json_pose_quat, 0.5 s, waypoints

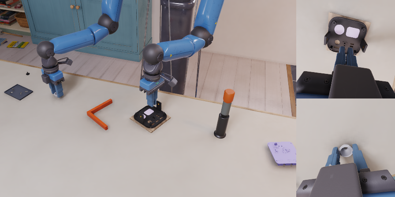R 447 -425 26, -1 0 -100, -36 -93 1, 33. L 458 40 94, 0 -1 -100, -92 40 0, 6. Base. Camera 1292 293 807, -74 -24 -62, -31 95 0
{"right": {"position": [0.447, -0.425, 0.026], "rotation": [0.002, 0.983, -0.183, -0.004], "gripper": 0.033}, "left": {"position": [0.458, 0.040, 0.094], "rotation": [0.003, 0.549, -0.836, 0.004], "gripper": 0.006}, "base": [0.000, 0.000, 0.000]}

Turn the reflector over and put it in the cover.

{"right": {"position": [0.446, -0.424, 0.043], "rotation": [-0.001, 0.983, -0.183, -0.003], "gripper": 0.031}, "left": {"position": [0.447, 0.017, 0.095], "rotation": [0.100, 0.622, -0.776, 0.044], "gripper": 0.018}}
